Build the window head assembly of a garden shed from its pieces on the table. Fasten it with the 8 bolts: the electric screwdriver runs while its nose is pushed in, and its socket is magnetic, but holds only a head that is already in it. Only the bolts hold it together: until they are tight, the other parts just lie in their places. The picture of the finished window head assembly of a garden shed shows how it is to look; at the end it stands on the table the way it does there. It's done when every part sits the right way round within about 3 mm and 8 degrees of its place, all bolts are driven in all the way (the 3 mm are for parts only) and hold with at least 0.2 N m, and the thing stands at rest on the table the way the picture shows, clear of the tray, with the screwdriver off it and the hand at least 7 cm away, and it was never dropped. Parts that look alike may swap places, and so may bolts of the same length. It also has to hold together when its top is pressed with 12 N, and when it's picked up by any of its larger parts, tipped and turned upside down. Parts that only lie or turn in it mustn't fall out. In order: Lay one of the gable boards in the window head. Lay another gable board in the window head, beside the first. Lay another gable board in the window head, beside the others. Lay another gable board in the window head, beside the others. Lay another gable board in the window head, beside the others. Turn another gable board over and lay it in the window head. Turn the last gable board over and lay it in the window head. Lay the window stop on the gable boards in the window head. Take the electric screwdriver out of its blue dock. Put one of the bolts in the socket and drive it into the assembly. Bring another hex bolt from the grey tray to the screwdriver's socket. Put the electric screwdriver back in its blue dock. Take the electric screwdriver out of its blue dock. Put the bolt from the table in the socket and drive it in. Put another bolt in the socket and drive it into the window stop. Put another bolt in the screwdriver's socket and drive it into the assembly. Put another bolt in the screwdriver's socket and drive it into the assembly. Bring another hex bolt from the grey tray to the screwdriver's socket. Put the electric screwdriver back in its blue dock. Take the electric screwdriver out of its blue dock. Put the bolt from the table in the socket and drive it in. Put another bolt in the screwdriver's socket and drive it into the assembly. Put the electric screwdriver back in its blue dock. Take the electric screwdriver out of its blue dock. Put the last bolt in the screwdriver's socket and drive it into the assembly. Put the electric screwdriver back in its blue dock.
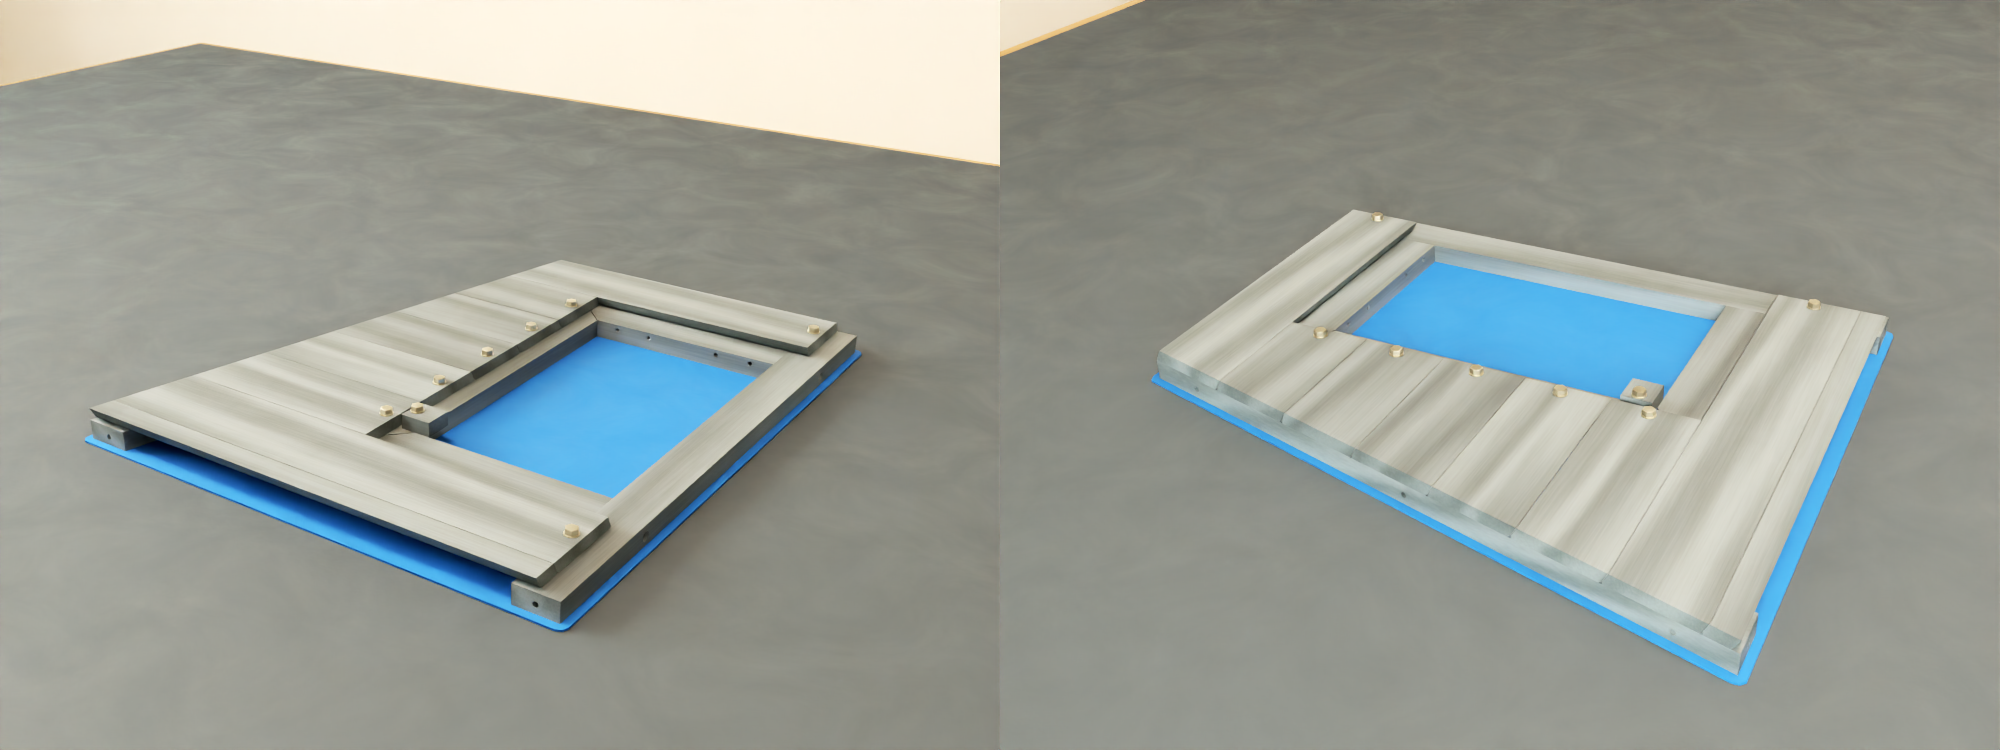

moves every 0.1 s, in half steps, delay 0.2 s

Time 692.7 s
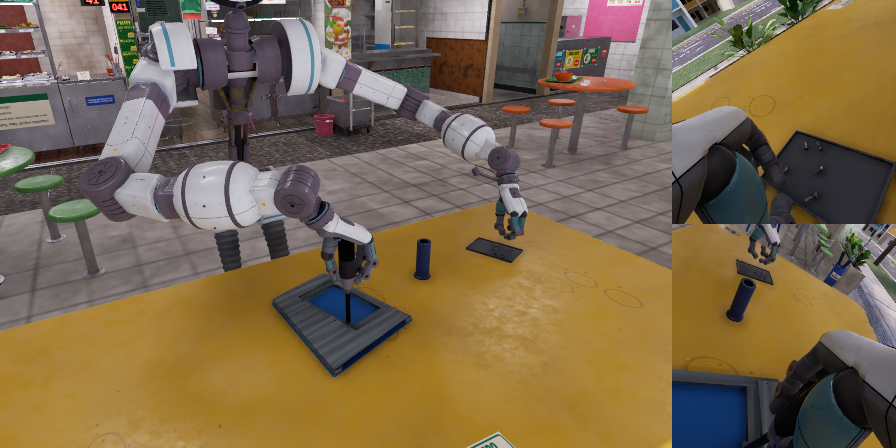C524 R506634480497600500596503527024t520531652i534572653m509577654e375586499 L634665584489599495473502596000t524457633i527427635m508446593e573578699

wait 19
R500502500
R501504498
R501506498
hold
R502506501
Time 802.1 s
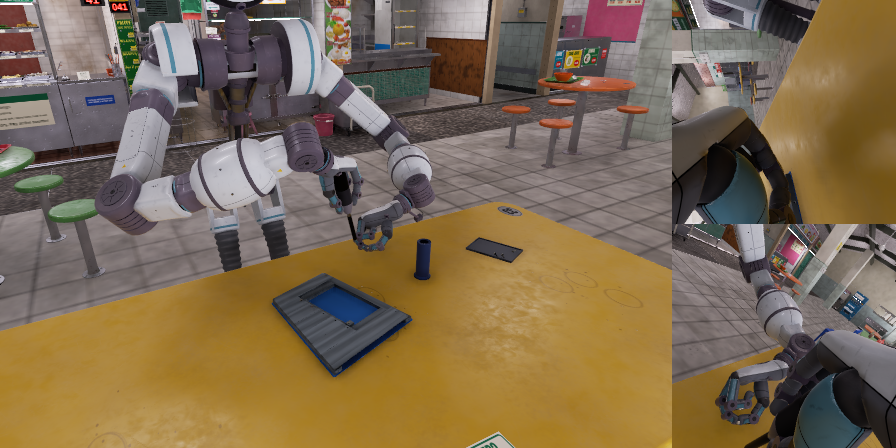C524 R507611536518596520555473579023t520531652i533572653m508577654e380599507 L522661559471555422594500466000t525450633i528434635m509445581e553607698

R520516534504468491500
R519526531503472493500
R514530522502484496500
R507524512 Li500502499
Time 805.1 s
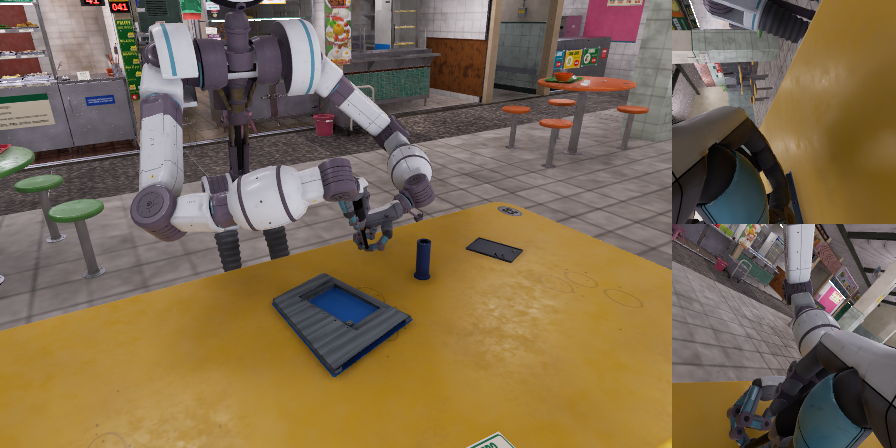C524 R515629549518594528531467589023t520531652i533571653m508577654e393608515 L522660559471555422594500466000t525450633i528434635m509445581e553607698

R505500503
Ri497486494
R503498504
R501498503e500494496
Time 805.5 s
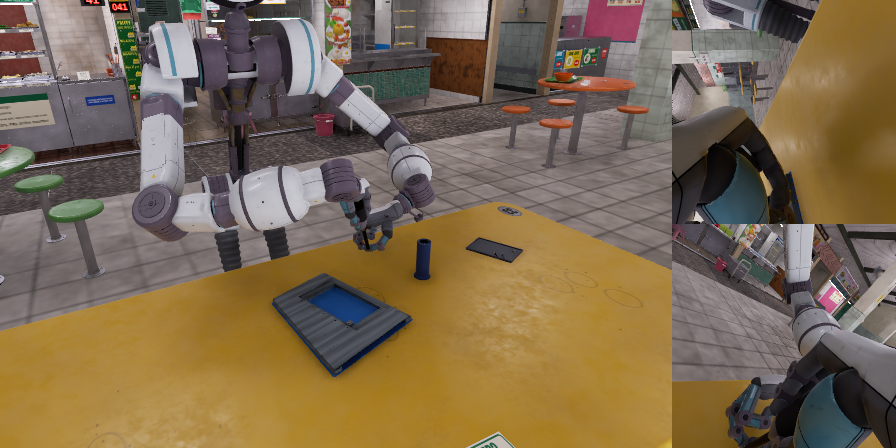C524 R516629549518594528531467589023t520531652i533571653m508577654e393608515 L522660559471555421594500466000t525450633i528434636m509445581e553607698

R498498504
hold
R496500503
Li501503498
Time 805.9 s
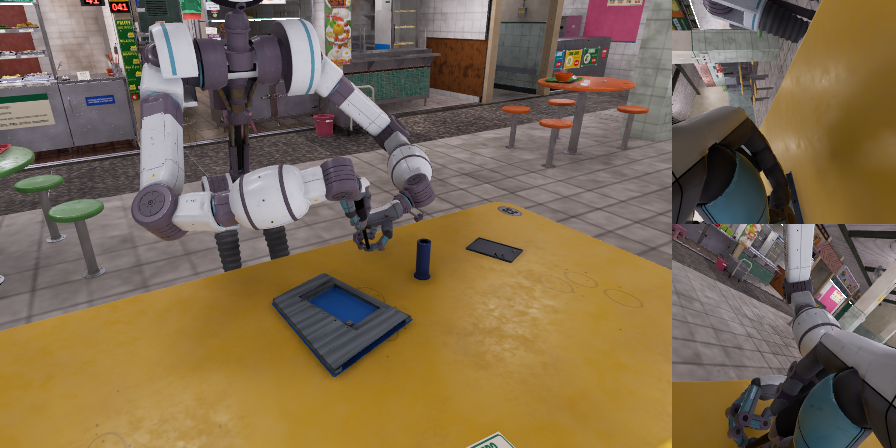C524 R516629550518594528531468589023t520531652i533572653m508577654e393607514 L522660559471555421594500466000t525449633i528434636m509445581e553607698

R497500501
R498500499
Rt502530491
R499500497 Lt500498499
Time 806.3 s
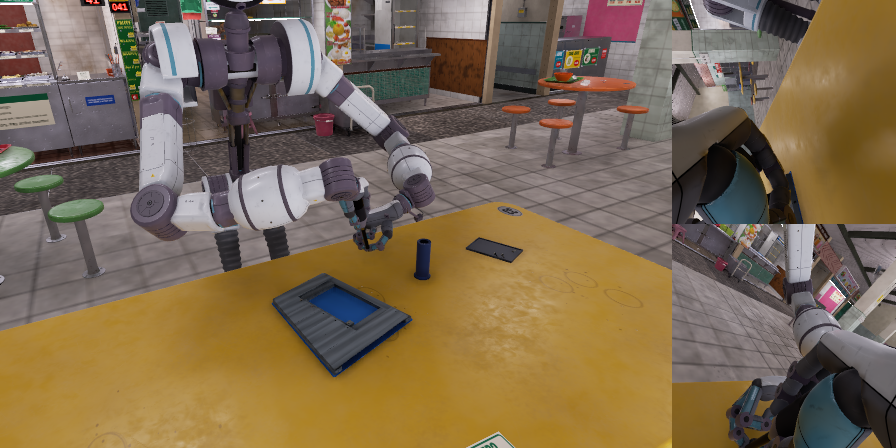C524 R515629550518594528531467589023t520531652i533572653m508577654e393607514 L522660559471555421594500466000t525449633i528434635m509445581e553607698

R501500498
R502500496
hold
R503498499
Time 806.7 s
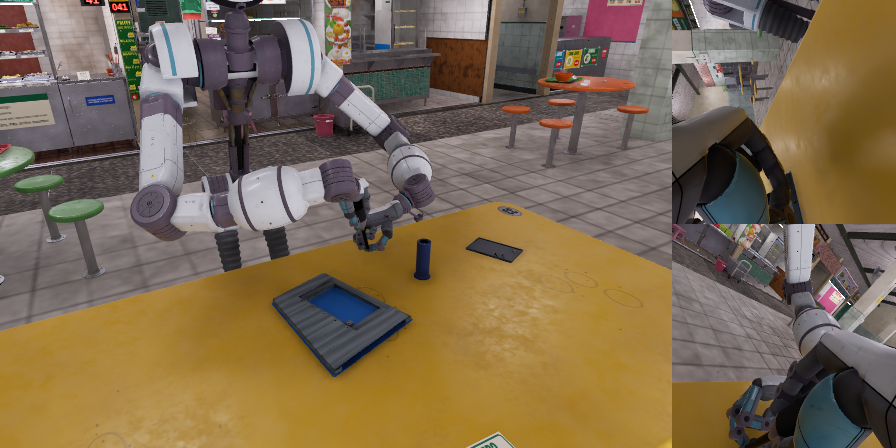C524 R515630549518594529531467589023t519531652i533572653m508577654e393608514 L522660558471555421594500466000t525450633i528434635m509445581e553607698

hold
R502498501
R499498502
hold
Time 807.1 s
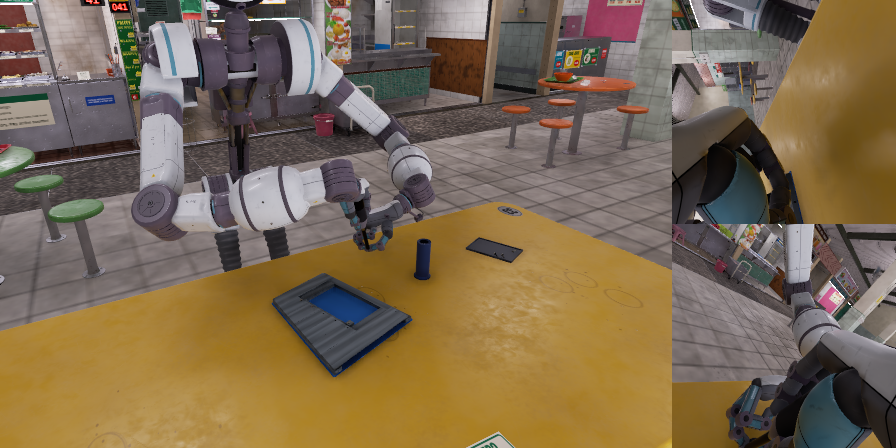C524 R516629549518594529531467589023t520531652i533572653m508577654e393607514 L522660558471555421594500466000t525450633i528434635m509445581e553607698

R499498502
hold
R498498499
R498498499
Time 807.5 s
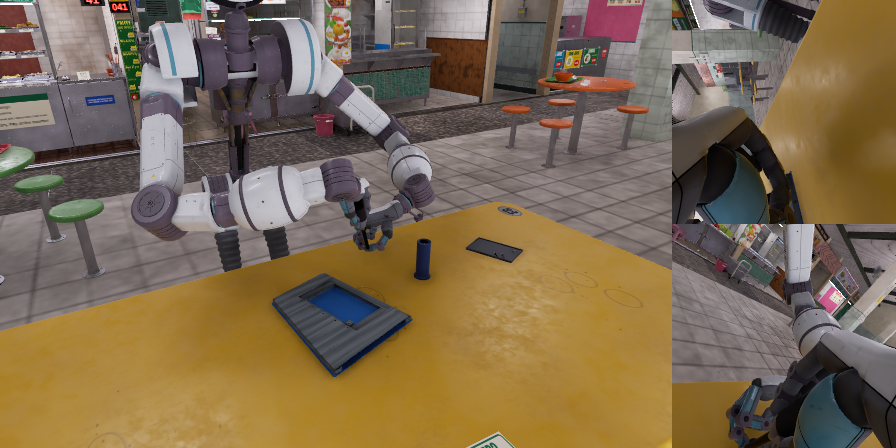C524 R516629549518594528531467589023t519531652i533572653m508577654e393607514 L522660559471555422594500466000t525450633i528434635m509445581e553607698

hold
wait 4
R499498502
hold
R501500503501508503500
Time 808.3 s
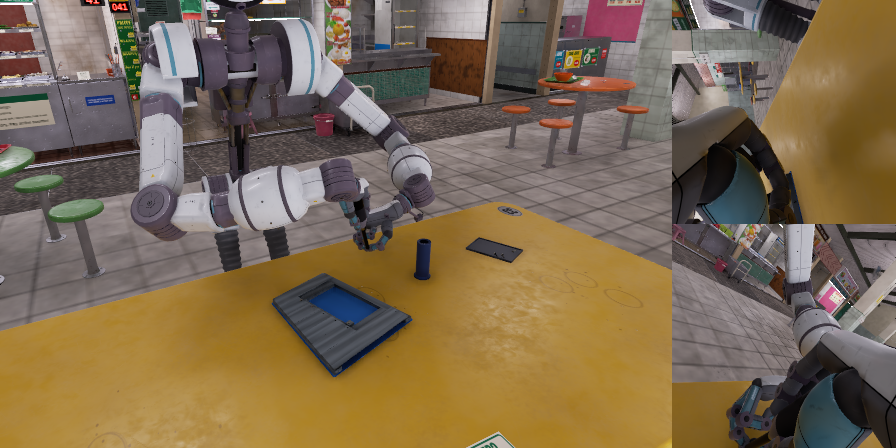C524 R515629549518594528531467589023t519531652i533572653m508577654e393608514 L522660559471555421594500466000t525450633i528434635m509445581e553607698

R504500502505522509500t503530491
R502500501506532512500 Lt499498499
R502498501506534512500
R502500501506534512500
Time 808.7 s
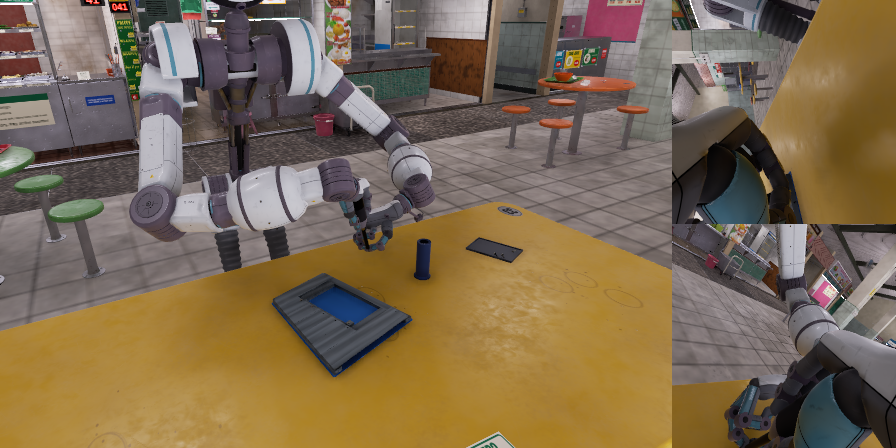C524 R516629550517594529545467583023t519531652i533572653m508577654e390609515 L522660559471555422594500466000t525450633i528434635m509445581e553607698

R502500501506534510500
R502500501506534510500 Li500503498
R502500501506534512500
R502500501506536512500e473502501
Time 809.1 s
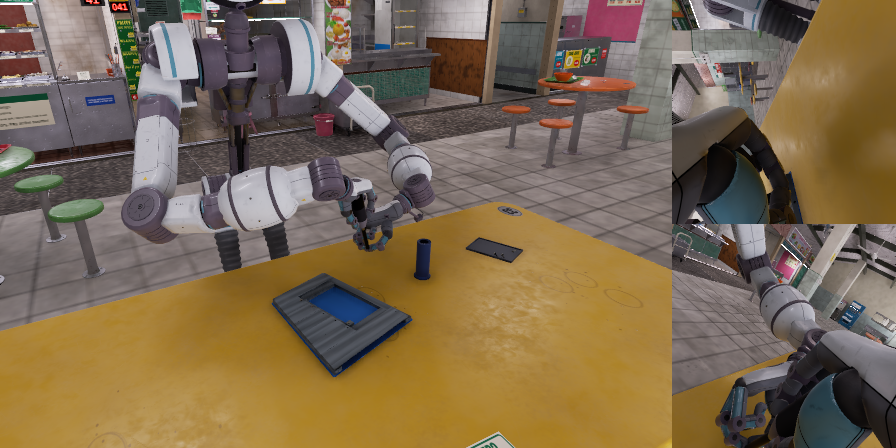C524 R516629550516594529565468569023t519531652i533572653m508577654e384611516 L522660559471555421594500466000t525450633i528434635m509445581e553607698

R502500501506536512500
R500498500506534510500
R500498500506534510500
R500498500506534512500
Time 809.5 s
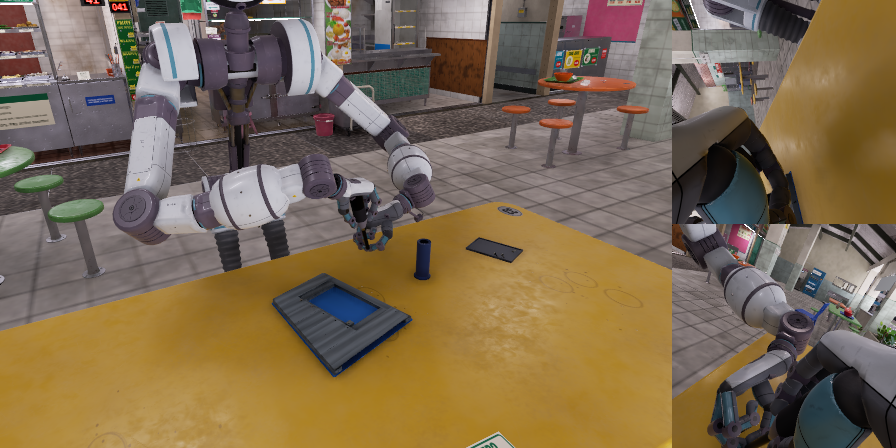C524 R517629550514594530583472548023t519531652i533572653m508577654e379611516 L522660559471555421594500466000t525450633i528434635m509445581e553607698

R502500501506534512500m500483492
R501500498506534512500
R501500498506534512500
R501498498505534513500
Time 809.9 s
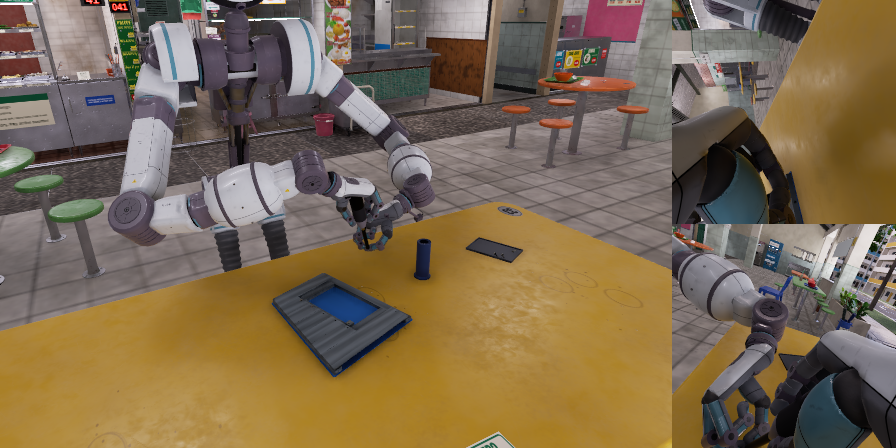C524 R517629550514594531595478523023t519531652i533571653m509577654e376613518 L522660559471555421594500466000t525450633i528434635m509445581e553607698

R503498499505532513500m498484492
R503500499504528511500
R500500500503522508500
R500500500501508503500m500483492
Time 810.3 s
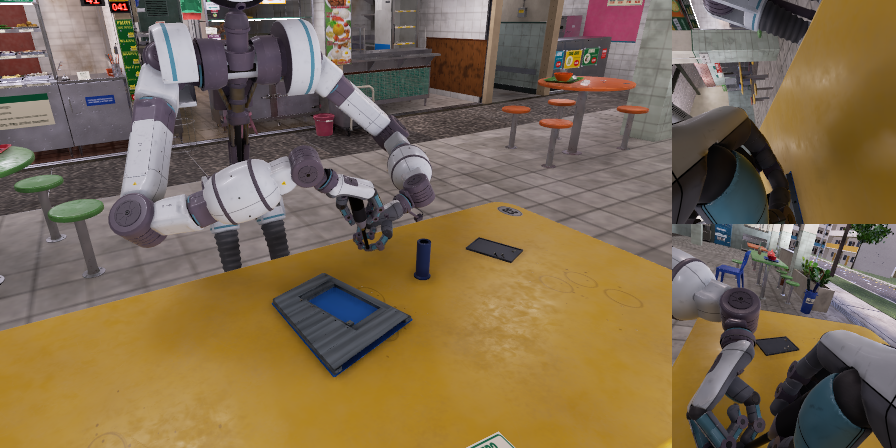C524 R517629549513594533599487498023t519531652i533571653m509577654e376616521 L522660559471555421594500466000t525450633i528434635m509445581e553607698

R500500500495488496500
R500500500494484495500e498486486
R500500500
R500500500500498500500m498484493
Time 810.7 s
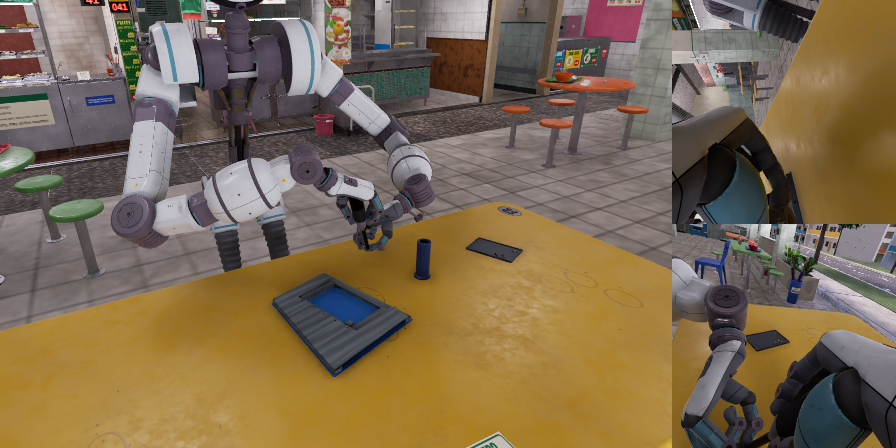C524 R517629549513594532599487497023t519531652i533571653m510577654e376615520 L522660559471555421594500466000t525450633i528434635m509445581e553607698

hold
hold
R500500500498498499500m499483492
R497498501495488496500t504530491
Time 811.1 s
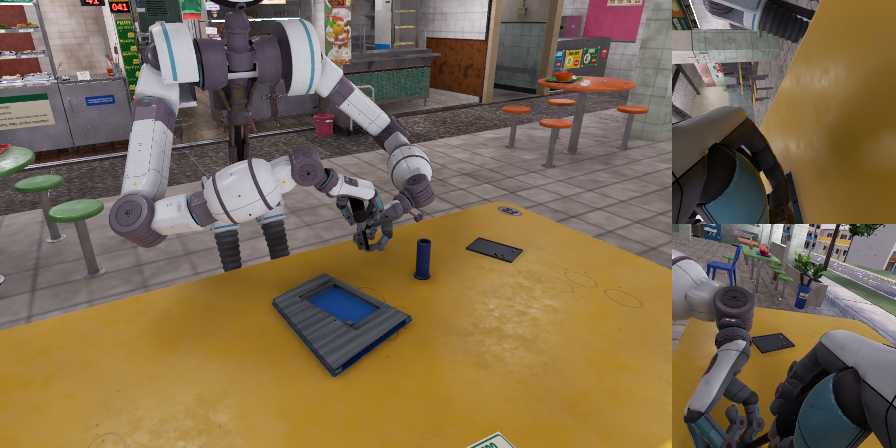C524 R517629549513594533599486499023t519531652i533571653m508577654e376615520 L522660559471555421594500466000t525450633i528434635m509445581e553607698

R497498501494474490500
R497498501493468488500 Lt500497499
R497498501493466488500
R500500500493466488500
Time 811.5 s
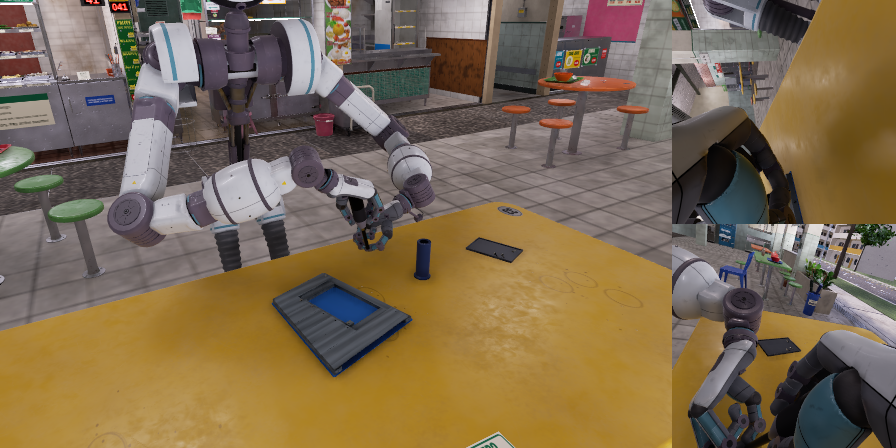C524 R517629550514594531598482512023t519531652i533571653m508577654e375613518 L522660559471555421594500466000t525450633i528434635m509445581e553607698

R500500500493466488500
R500498500494466488500
R500498500494466488500
R499498502493466488500
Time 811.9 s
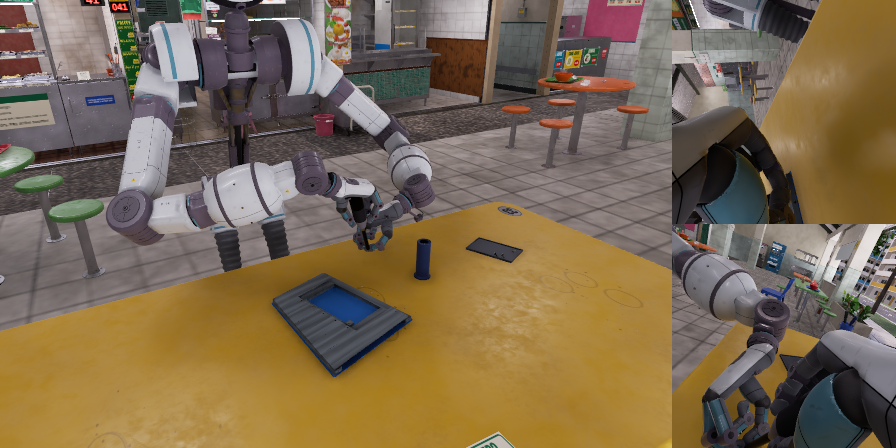C524 R517630550515594530589474537023t519531652i533571653m508577654e377610516 L522660559471555421594500466000t525450633i528434635m509445581e553607698

R499500502492466489500
R499498502492466489500t503530491
R499498502493464488500
R497498501493464488500 Li500502499
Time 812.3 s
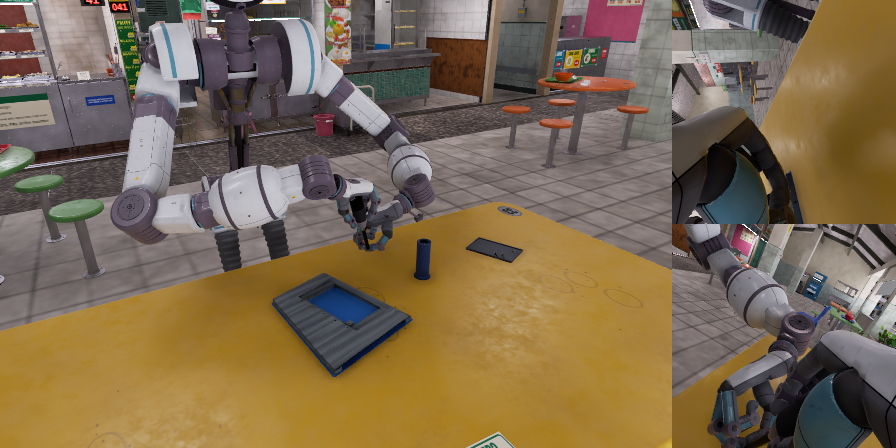C524 R516630550516594529574469560023t520531652i533571653m508577654e382609515 L522660559471555421594500466000t525449633i528434635m509445581e553607698

R497500501494466488500
R497500501494466488500
R496498500493466488500
R497498501494472490500
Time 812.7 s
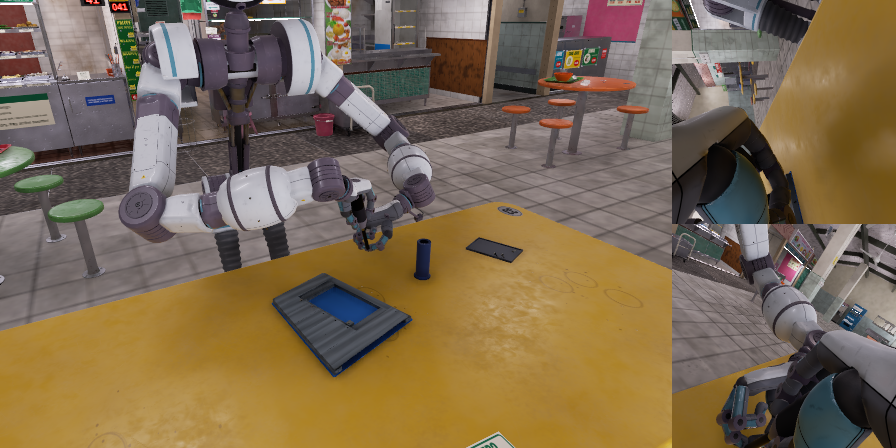C524 R516630550517594529553467578023t519530652i533571653m508577654e388608514 L522660559471555421594500466000t525449633i528434635m509445581e553607698

R500498500496480494500
R502498501500496500500
R502498501500508504500e495496496
R499500502500500500500
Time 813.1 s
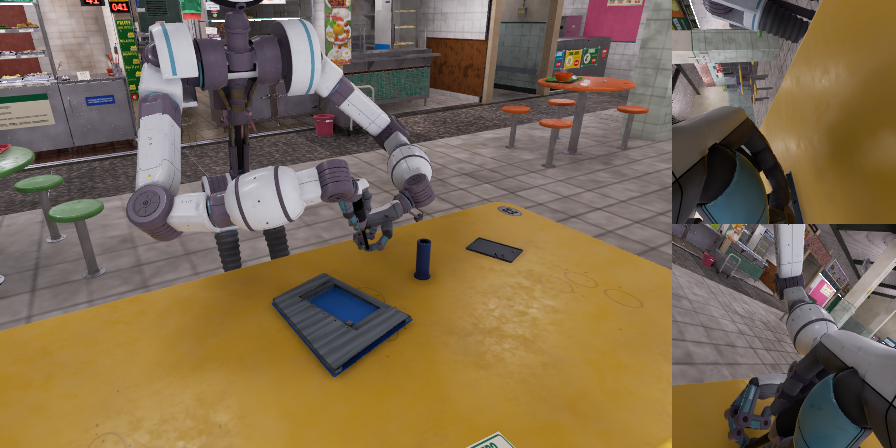C524 R515630550518594528535467587023t519530652i533571653m508577654e391607514 L522660559471555421594500466000t525449633i528434635m509445581e553607698

R498500499498486495500
R500502500497486496500
hold
R499500502500498500500
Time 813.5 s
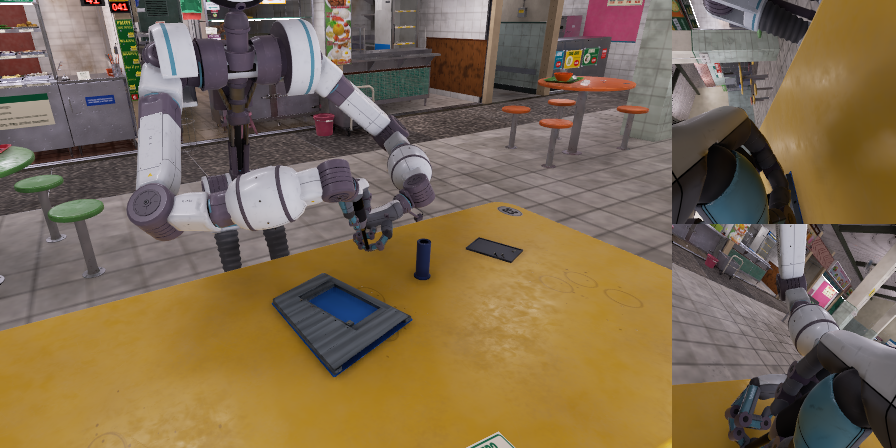C524 R515630550518594528533467589023t519531652i533571653m508577654e392606513 L522660559471555421594500466000t525449633i528434635m509445581e553607698

hold
hold
hold
L500500500
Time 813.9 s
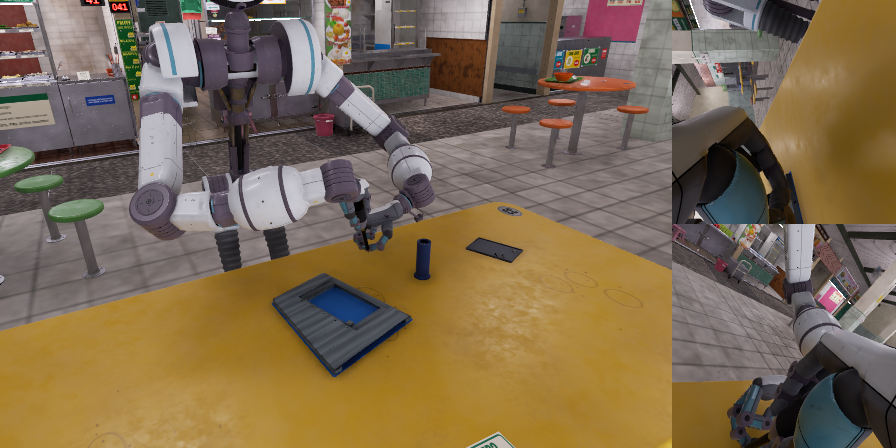C524 R515630550518594528531467589023t519530652i533571653m508577654e392606513 L522660559471555421594500466000t525449633i528435634m509445581e553607698

hold
R500496500
R498494499
R497488496
R497482496
R498480495
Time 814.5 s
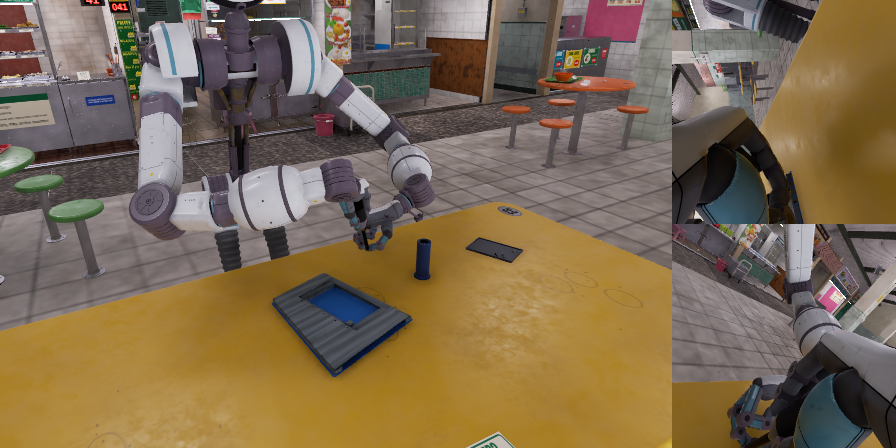C524 R515629550518594528531467589023t519530652i533571653m508577654e392606513 L522660559471555421594500466000t525449633i528435634m509445581e553607698

R496480494i498487495
R496482494
R498486495 L500502500
hold
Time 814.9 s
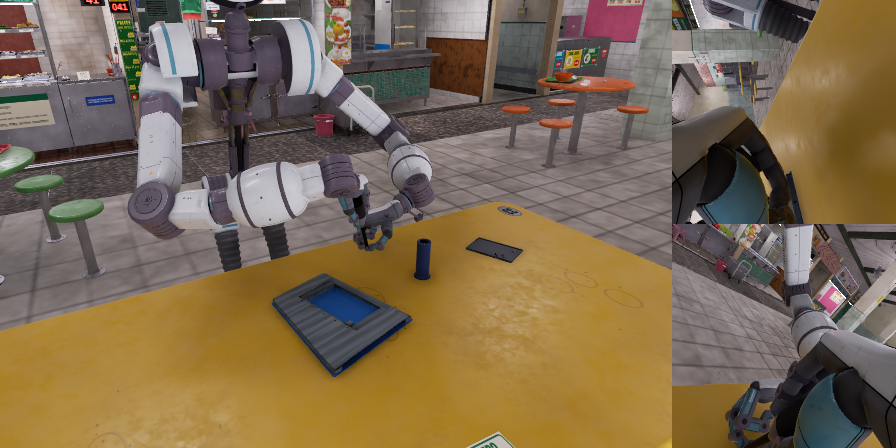C524 R515626548518594528531467589023t519531652i533571653m508577654e392605512 L522660559471555421594500466000t525449633i528435634m509445581e553607698

R499496497 L500500500
hold
hold
hold
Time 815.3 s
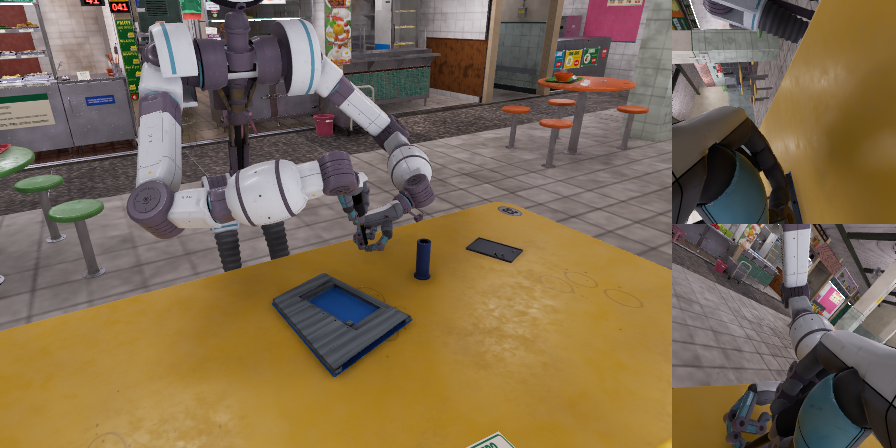C524 R514625548518594529531467589023t519531652i533571653m508577654e392604512 L522661559471555421594500466000t525449633i528435634m509445581e553607698

Lt500497498i500503499
Lt500496498m500499499
Lm500499498
Li501503499
Lt501495498
Rt502530491
Li500504498
hold
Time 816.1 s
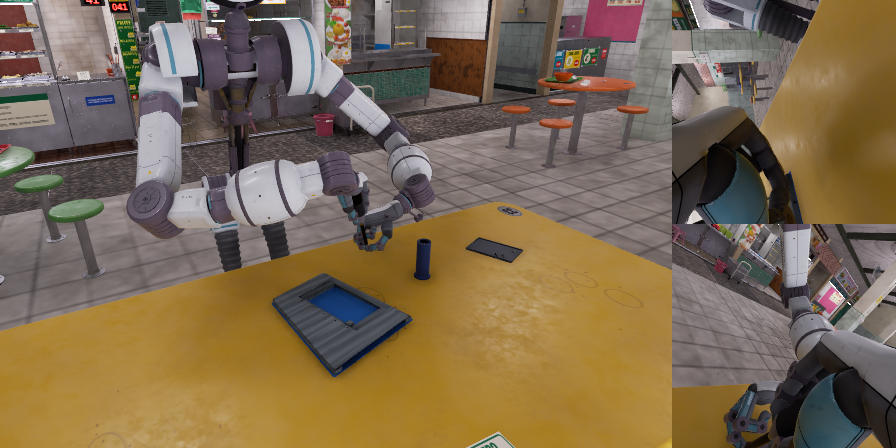C524 R514625548518594529531467589023t519531652i533571653m508577654e392604512 L522661559471555422594500466000t525449633i529435635m509444579e553607698

hold
hold
Lt500496498i500503499
hold
Lt500497498i500502499m500500501
Lm500501502
Lm500501503
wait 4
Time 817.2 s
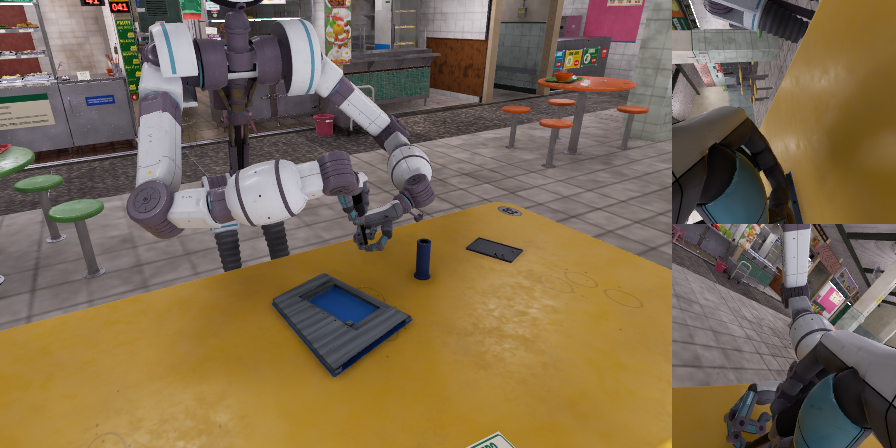C524 R514625548518594529531467589023t519531652i533571653m508577654e392604512 L522661559471555422594500466000t524449633i528435635m509445582e553607698

hold
hold
hold
hold
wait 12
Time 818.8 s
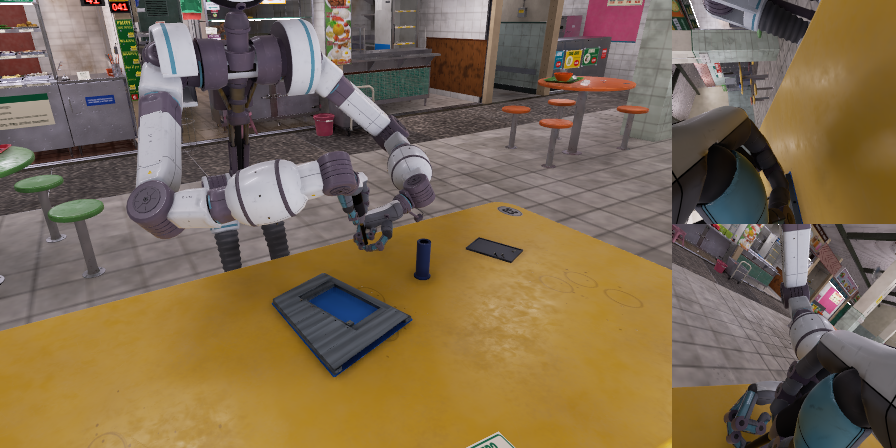C524 R514625548518594529531467589023t519531652i533571653m508577654e392604512 L522661559471555422594500466000t524449633i528435635m509445582e553607698

hold
hold
hold
hold
hold
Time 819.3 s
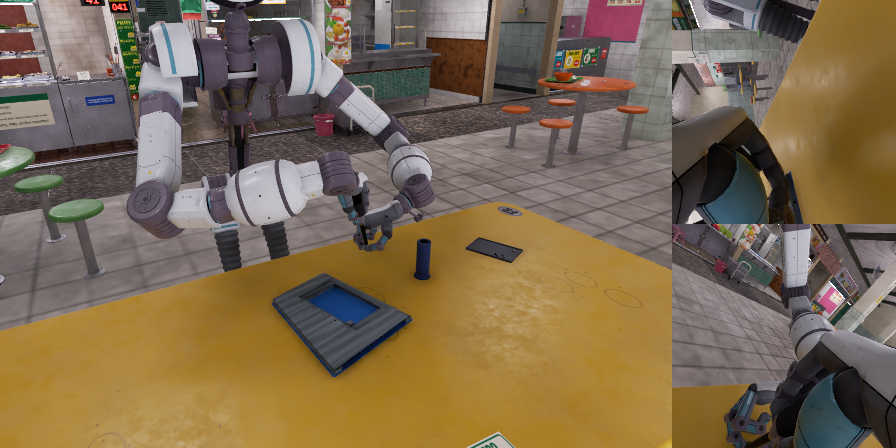C524 R514625548518594529531467589023t519531652i533571653m508577654e392604512 L522661559471555422594500466000t524449633i528435635m509445582e553607698

hold
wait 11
Rt503530491
hold
hold
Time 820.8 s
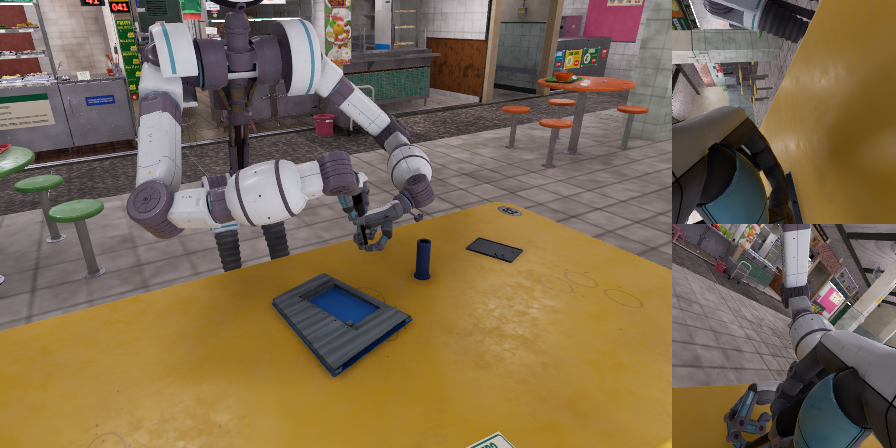C524 R514625548518594529531467589023t519531652i533571653m508577654e392604512 L522661559471555422594500466000t524449633i528435635m509445582e553607698

hold
hold
hold
hold
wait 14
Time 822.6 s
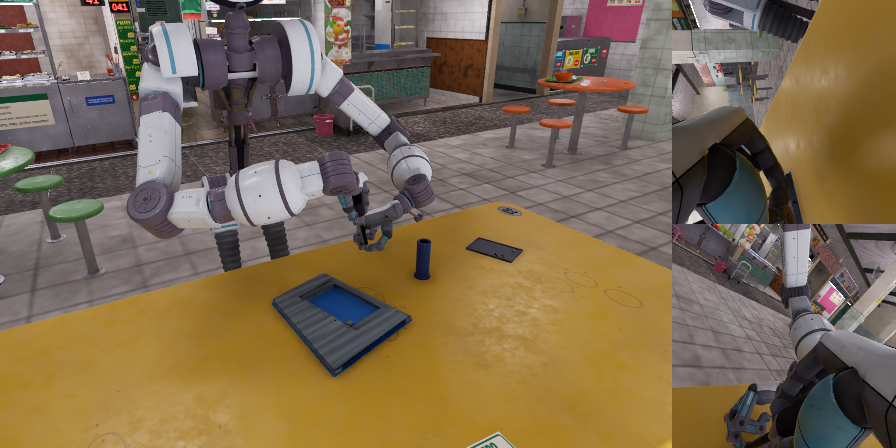C524 R514625548518594529531467589023t519531652i533571653m508577654e392604512 L522661559471555422594500466000t524449633i528435635m509445582e553607698

hold
hold
hold
hold
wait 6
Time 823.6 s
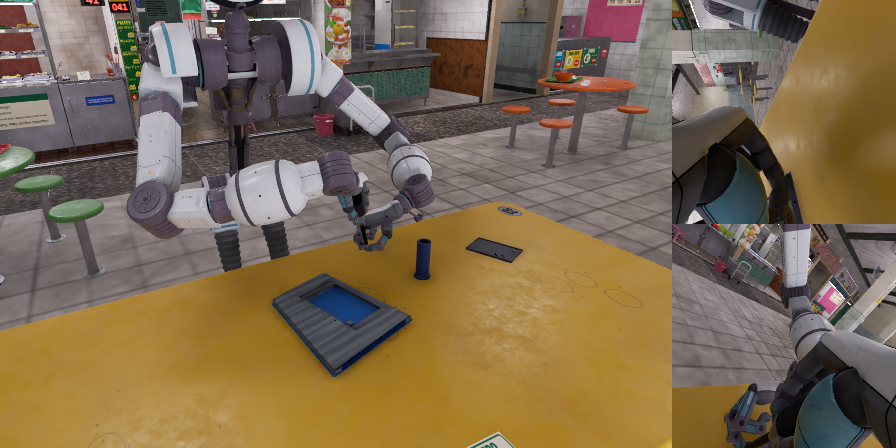C524 R514625548518594529531467589023t519531652i533571653m508577654e392604512 L522661559471555422594500466000t524449633i528435635m509445582e553607698

hold
hold
hold
hold
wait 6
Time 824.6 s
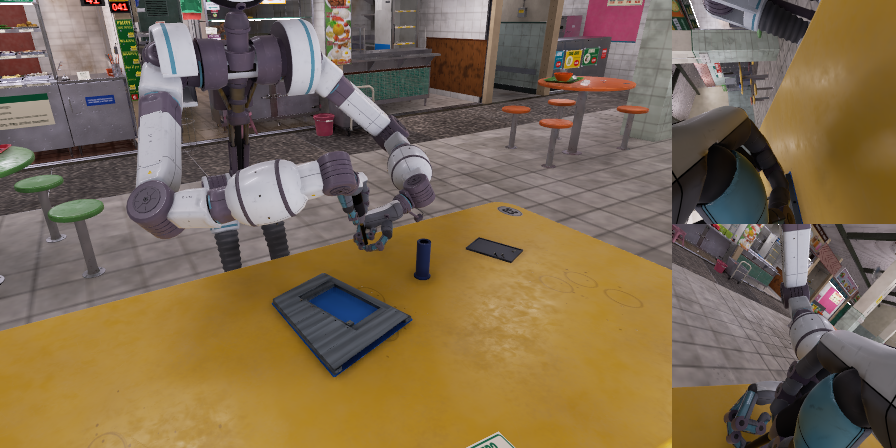C524 R514625548518594529531467589023t519531652i533571653m508577654e392604512 L522661559471555422594500466000t524449633i528435635m509445582e553607698

hold
hold
hold
hold
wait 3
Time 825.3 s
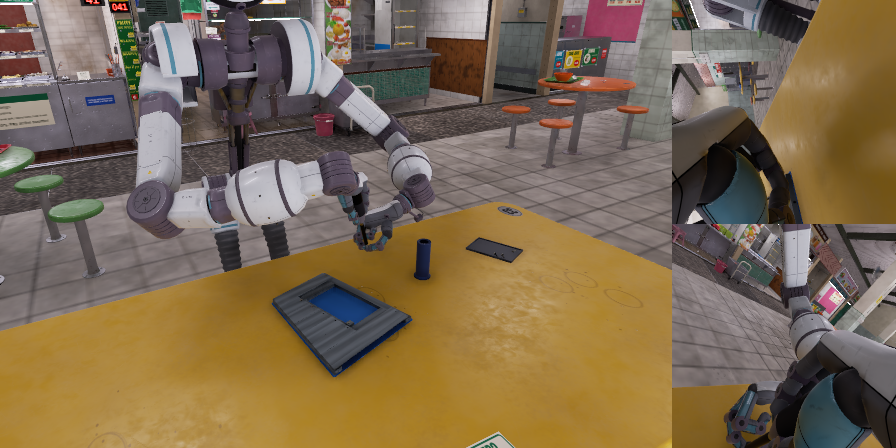C524 R514625548518594529531467589023t519531652i533571653m508577654e392604512 L522661559471555422594500466000t524449633i528435635m509445582e553607698

hold
Rt502530491
hold
hold
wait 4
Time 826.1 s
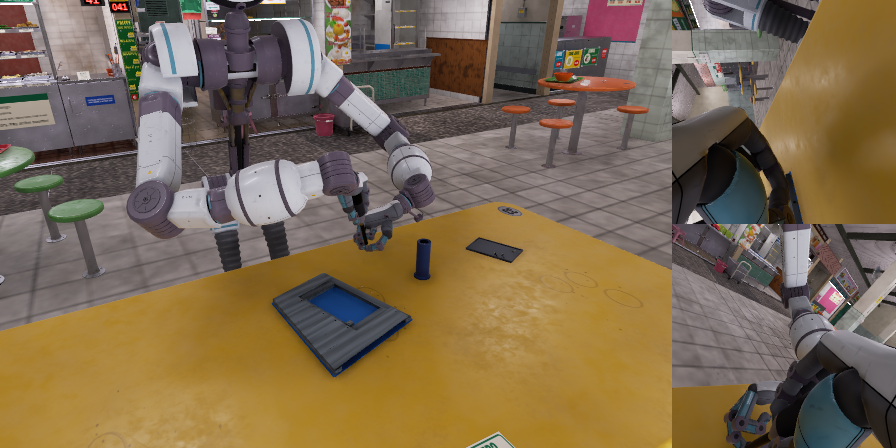C524 R514625548518594529531467589023t519531652i533571653m508577654e392604512 L522661559471555422594500466000t524449633i528435635m509445582e553607698

hold
hold
hold
hold
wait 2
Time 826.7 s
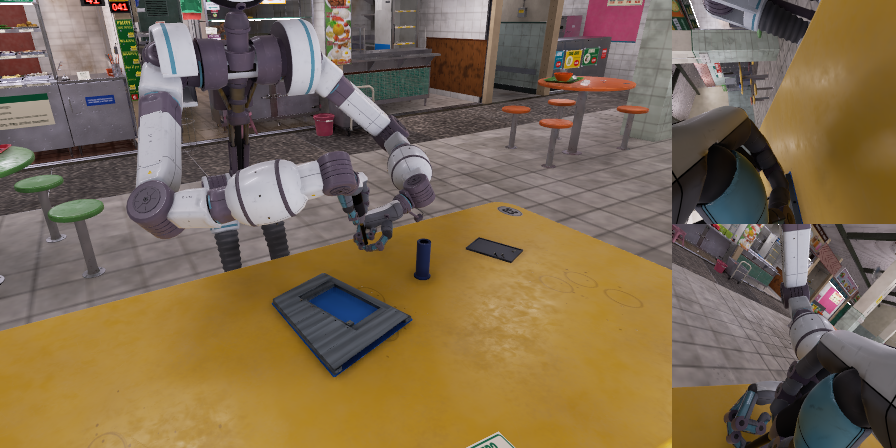C524 R514625548518594529531467589023t519531652i533571653m508577654e392604512 L522661559471555422594500466000t524449633i528435635m509445582e553607698

hold
hold
hold
hold
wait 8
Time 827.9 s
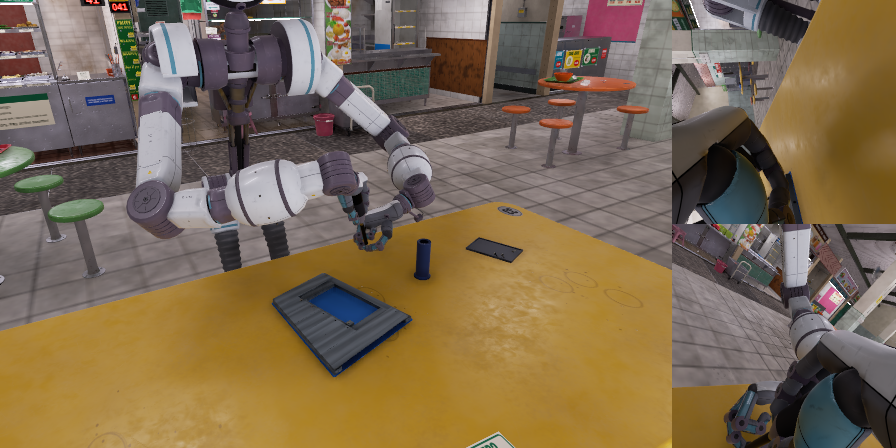C524 R514625548518594529531467589023t519531652i533571653m508577654e392604512 L522661559471555422594500466000t524449633i528435635m509445582e553607698

hold
hold
hold
hold
Rt503530491
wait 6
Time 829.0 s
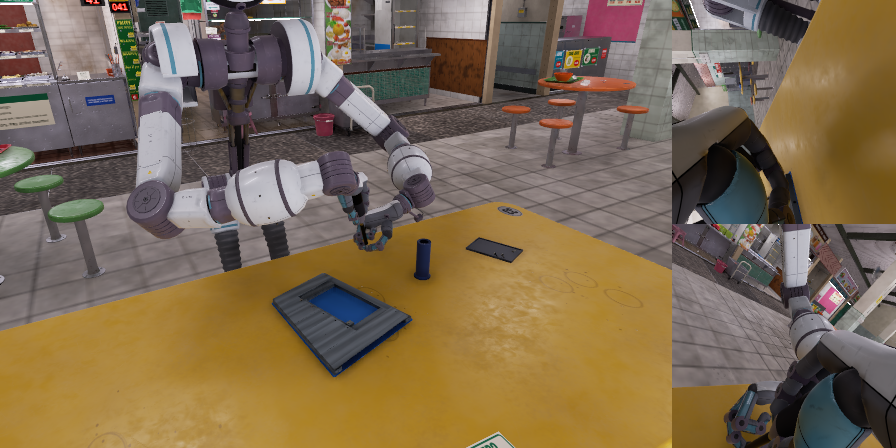C524 R514625548518594529531467589023t519531652i533571653m508577654e392604512 L522661559471555422594500466000t524449633i528435635m509445582e553607698

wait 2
R498494499 Lt501491495i501507496m500500502
R497488496 Lt503485491i503513492m500500501
R495476491497502501500 Lt503482489i503516490m500500499
R491464482497504501500 Lt503483490i503515491
R480460462493510506500e479468475 L503500499t503485491i503513492m500500498
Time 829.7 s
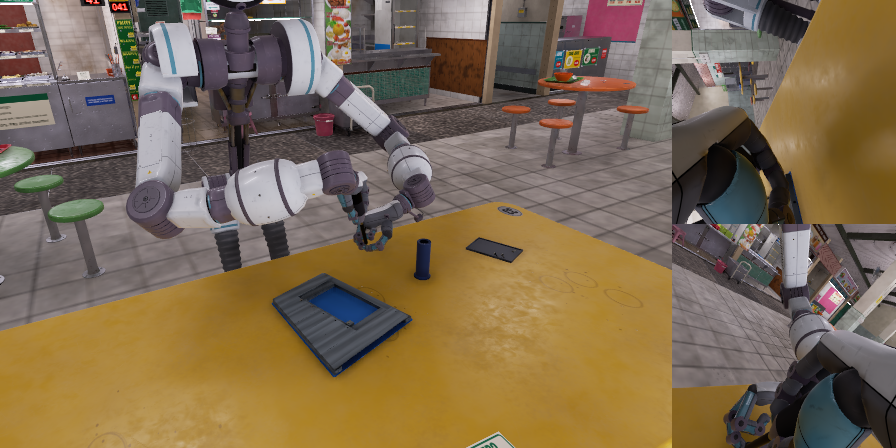C524 R514623547518594528531467589023t519531652i533571653m508577654e392603511 L522661559471555421594500466000t524448633i528436635m509445583e553607698

R470464442489518510500 L506500501502498501500t501492496i501507497m500500501
R465470424488522512500 L515494501506492501500t501494496i501505497m500500502
R461480418488522512500 L525490503510486502500m500500503
R461488413489522510500e455462474 L536482504514478504500t500495497i500504498m500500503
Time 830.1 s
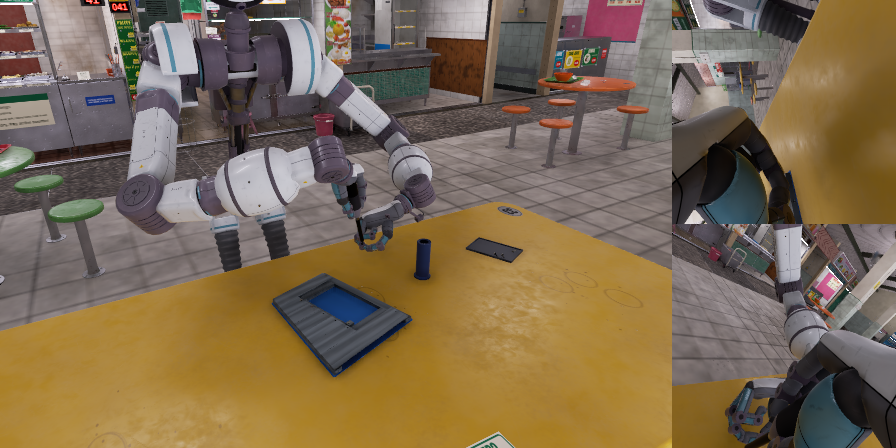C524 R509616537515597521542475587023t519531652i533571653m508577654e385596505 L524660559472556422594501467000t524448634i528436635m509445582e554606698

R463494410489522510500 L542474504517474506500t501491495i501508496
R463500410488520512500 L543462503518472504500t501490494i501508495m500500501e526454519
R463504410488520512500 L543456498518470504500t501492495i501507496
R464514412488522512500 L545452499517468506500t501494496i501505497
